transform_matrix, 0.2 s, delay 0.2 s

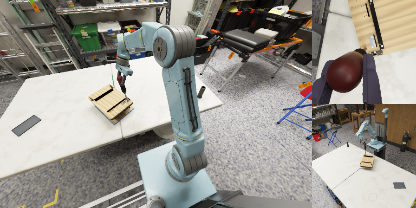R 546 195 308, -20 45 -87, 90 44 2, 34. Base. Camera 11 159 693, 59 -21 -78, -34 -94 0
matrix: -0.390 0.898 -0.202 0.546 0.779 0.439 0.447 0.195 0.490 0.017 -0.871 0.308; gripper: 0.034
base: 0.000 0.000 0.000

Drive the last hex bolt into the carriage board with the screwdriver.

matrix: -0.389 0.898 -0.204 0.546 0.779 0.439 0.447 0.195 0.491 0.015 -0.871 0.301; gripper: 0.026
